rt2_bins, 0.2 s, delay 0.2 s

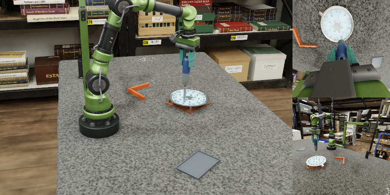R 407 96 992, 4 4 -100, 62 -79 -1, 34. Camera -90 -1337 1534, 19 88 -43, 98 -21 1

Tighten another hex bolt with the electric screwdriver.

0 128 128 128 128 128 128 255
